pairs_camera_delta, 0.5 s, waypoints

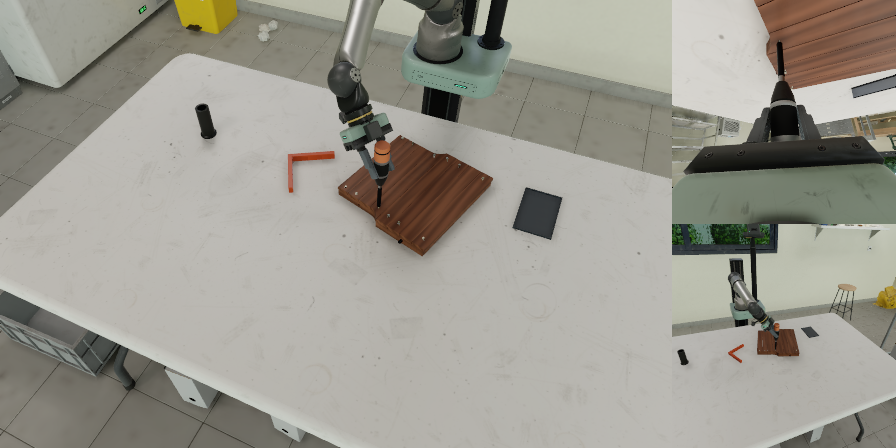R 108 -127 1293, 40 89 22, 82 -45 35, 36. Base. Camera 1849, -3 -63 -77

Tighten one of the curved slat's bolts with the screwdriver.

position x=+0 y=+4 z=+5 rotation rx=+0.3 ry=+0.7 rz=-0.4 grip=-10 | base forward=+0 left=+0 turn_left=+0.0
